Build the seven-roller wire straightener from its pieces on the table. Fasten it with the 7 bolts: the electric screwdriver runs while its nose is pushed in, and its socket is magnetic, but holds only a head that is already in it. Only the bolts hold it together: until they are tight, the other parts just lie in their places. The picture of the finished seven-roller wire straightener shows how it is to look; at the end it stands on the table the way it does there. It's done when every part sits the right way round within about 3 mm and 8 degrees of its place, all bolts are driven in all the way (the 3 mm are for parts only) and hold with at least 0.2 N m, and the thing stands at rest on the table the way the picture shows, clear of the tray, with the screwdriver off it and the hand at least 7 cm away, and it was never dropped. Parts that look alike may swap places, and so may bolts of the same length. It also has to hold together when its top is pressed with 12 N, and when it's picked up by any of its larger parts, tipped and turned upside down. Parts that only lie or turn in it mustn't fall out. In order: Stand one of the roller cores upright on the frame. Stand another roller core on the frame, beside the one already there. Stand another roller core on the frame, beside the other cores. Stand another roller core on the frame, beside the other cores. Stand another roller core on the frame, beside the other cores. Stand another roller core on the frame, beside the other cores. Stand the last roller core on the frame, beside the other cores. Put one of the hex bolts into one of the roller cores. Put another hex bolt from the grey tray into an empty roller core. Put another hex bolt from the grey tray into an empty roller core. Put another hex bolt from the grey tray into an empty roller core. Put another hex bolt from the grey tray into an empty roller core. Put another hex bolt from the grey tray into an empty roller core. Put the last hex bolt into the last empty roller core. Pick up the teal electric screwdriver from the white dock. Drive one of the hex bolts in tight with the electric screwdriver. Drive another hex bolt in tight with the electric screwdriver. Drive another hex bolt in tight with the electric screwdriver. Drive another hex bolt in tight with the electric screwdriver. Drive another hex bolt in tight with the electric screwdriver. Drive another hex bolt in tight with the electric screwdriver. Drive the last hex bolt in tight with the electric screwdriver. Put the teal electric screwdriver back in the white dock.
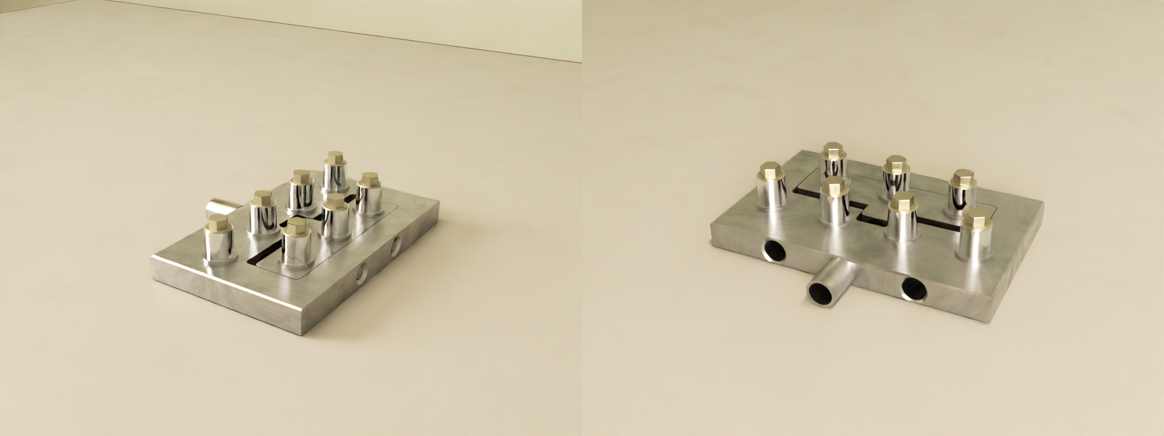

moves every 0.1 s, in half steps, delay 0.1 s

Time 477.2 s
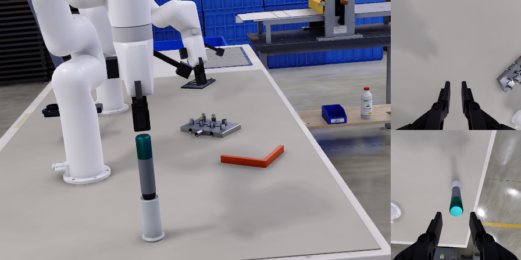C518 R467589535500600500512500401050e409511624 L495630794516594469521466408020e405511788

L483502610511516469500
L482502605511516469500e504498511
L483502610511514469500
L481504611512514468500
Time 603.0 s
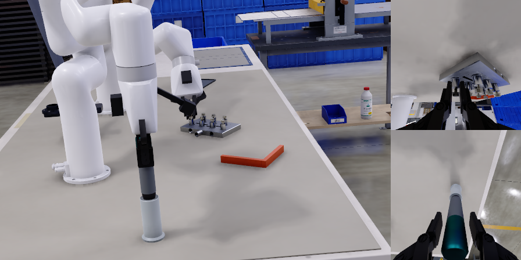C518 R467608535499600501512501401050e416511621 L485640722507583445599499510013e424513783

R500512500499500498460
R500504500500500500460
R503500501498500501460
R500498500498500501465
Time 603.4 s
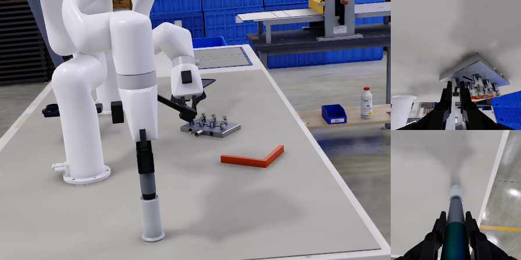C518 R467611535500600500512501401031e417511621 L485640722507583445599499510013e424513783

hold
hold
hold
hold
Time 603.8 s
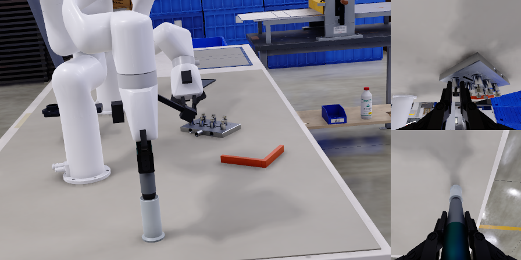C518 R467611535499600500512500401031e417511621 L485640722507583445599499510013e424513783

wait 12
L500500500500500500514
L500500500500500500510
hold
hold
hold
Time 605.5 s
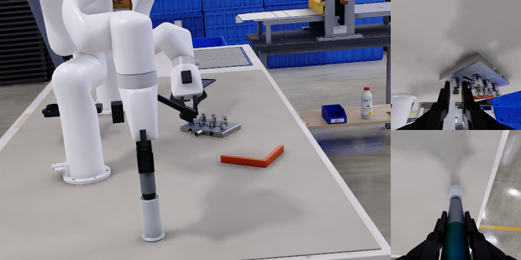C518 R467611535499600500512500401031e417511621 L485640722507583445599499510024e424513783

hold
L500498500
R500488500 L500490500
R500472500 L501480502
R501446497 L503464505498500501500
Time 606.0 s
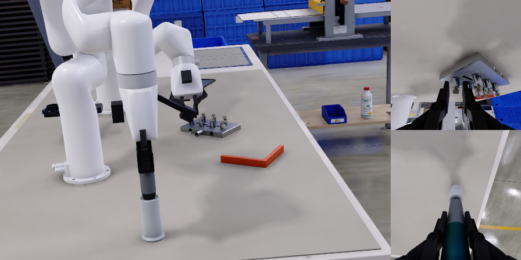C518 R467609535499600500512500401031e415511621 L485639722507583445599499510024e422512785

R501422497 L504452516498500501540
R500404500 L509452545494502501540
R500392504 L513460575491504500540e456494553
R504402528 L516476596487504500540
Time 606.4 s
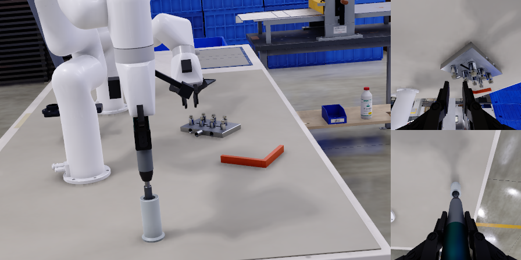C518 R466593535500600499512499401031e409511624 L487630729506581442600499510027e414511795

R506420556 L515484594487506500539
R508452585 L516494601487504500500
R507478601e436514537 L515494599487504500500
R509496612 L515498599487504500500
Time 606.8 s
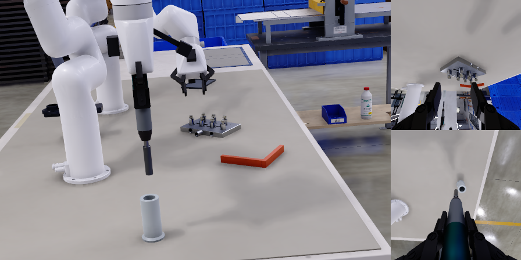C518 R468579548500600499512499401031e397513630 L491626749505576435600499507062e411511801

R509494613 L519498601487504500500
R507494608 L517502598487504500500
R508496610 L517508598487504500500
R508496610 L515514585487504500500
